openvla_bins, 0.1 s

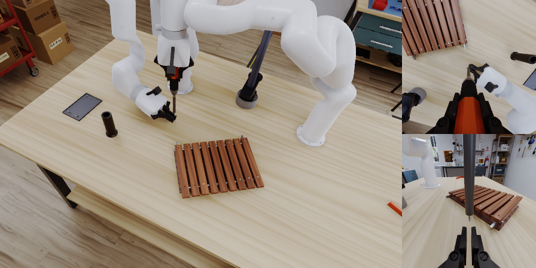R -129 -74 1086, 81 58 -10, -52 64 -56, 7. L -92 -209 898, -8 61 78, -100 -7 -5, 30. Camera 887, 8 -62 -78

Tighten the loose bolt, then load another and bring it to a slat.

128 128 128 128 128 128 37 128 128 128 128 128 128 0
